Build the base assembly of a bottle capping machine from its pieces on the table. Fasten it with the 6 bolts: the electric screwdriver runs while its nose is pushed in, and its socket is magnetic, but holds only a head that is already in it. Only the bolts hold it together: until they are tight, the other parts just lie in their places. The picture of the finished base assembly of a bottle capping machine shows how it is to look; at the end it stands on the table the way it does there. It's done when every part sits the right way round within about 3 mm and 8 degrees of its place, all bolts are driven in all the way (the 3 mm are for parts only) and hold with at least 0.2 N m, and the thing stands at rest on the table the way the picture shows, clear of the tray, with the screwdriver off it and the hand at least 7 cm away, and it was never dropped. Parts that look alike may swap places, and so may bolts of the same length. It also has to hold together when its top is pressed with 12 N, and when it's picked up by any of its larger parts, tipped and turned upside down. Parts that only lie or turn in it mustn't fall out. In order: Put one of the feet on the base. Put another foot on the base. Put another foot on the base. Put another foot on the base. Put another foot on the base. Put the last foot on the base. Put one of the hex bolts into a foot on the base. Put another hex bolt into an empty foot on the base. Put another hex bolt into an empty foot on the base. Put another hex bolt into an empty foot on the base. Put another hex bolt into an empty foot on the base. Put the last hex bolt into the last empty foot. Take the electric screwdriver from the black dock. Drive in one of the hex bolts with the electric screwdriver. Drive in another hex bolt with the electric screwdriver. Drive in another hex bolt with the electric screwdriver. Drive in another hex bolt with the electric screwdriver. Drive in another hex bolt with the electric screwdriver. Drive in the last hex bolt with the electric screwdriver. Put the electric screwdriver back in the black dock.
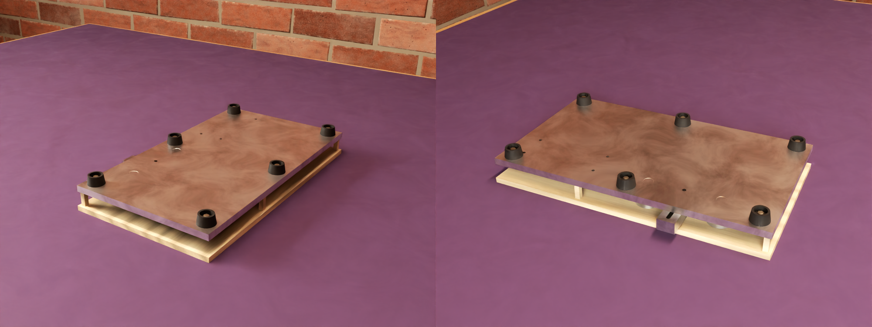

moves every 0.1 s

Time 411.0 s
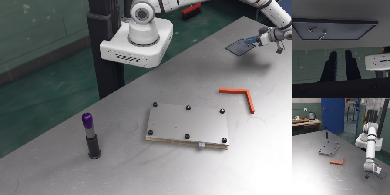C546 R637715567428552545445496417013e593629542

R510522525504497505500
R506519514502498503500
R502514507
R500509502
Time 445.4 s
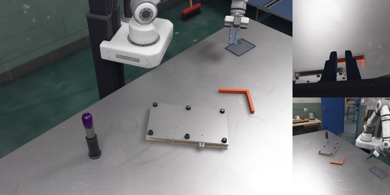C546 R605704544493575435598494482013e563585567

R540508535488496502500
R539510535489496502500
R538512535489496502500
R538515533489496502500
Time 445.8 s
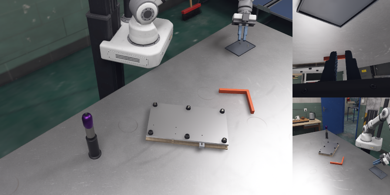C546 R622709559494562422599495489013e574600580

R537517531489496501500
R531520526490497501500
R525522521492497501500
R517521515495498500500
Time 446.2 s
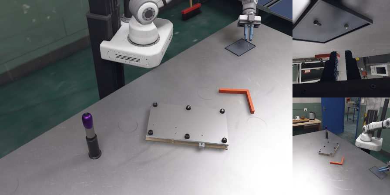C546 R635717570496551414600496494013e582620590

R510518509497499500500
R504513503
R501509501
hold
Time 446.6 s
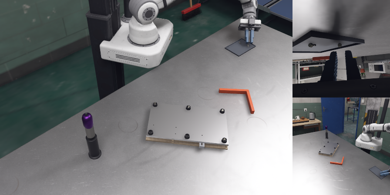C546 R638722572497548412600496494013e585628592

hold
hold
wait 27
R500502500
R500504501
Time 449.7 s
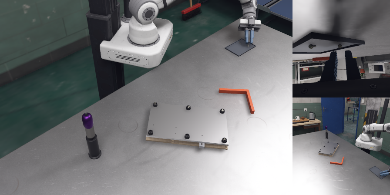C546 R638723572497548412600496494013e585628592

R500505501
R500505501
R499504501
R500503501
